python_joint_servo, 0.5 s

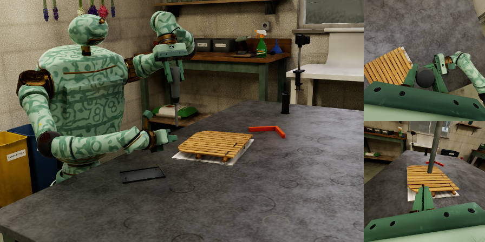R joints 71 18 -52 70 139 -73 107, 605 38 864, -9 97 -24, 92 17 35, 2. L joints 125 20 -75 82 126 -117 83, 615 55 1082, 39 -15 -91, -35 -94 0, 34. Torso joints 175. Base. Camera 1631 -921 1314, -69 68 -26, 71 71 -4
right.servo_j([1.243, 0.322, -0.905, 1.225, 2.429, -1.275, 1.864])
right.gripper.move(0.002)
left.servo_j([2.181, 0.341, -1.306, 1.439, 2.207, -2.044, 1.441])
left.gripper.move(0.034)
torso.move(0.175)
base.move(0.000, 0.000, 0.000)

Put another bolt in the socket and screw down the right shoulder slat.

right.servo_j([1.225, 0.293, -0.913, 1.167, 2.558, -1.230, 2.090])
right.gripper.move(0.000)
left.servo_j([2.183, 0.341, -1.305, 1.439, 2.208, -2.045, 1.442])
left.gripper.move(0.024)
